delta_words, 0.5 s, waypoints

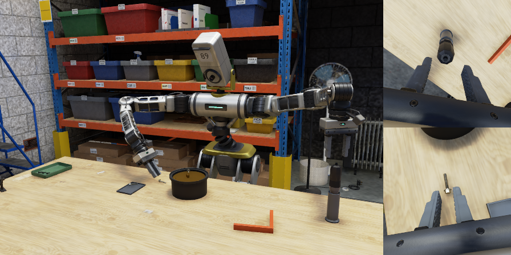R -181 563 1465, 54 79 -31, -50 0 -87, 21. L 482 352 1070, 0 100 0, -100 0 -9, 50. Base. Camera 602, -1 23 97, 100 3 0

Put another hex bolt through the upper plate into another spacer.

R right 15 down 21 near 8 tipaway 0 L right 0
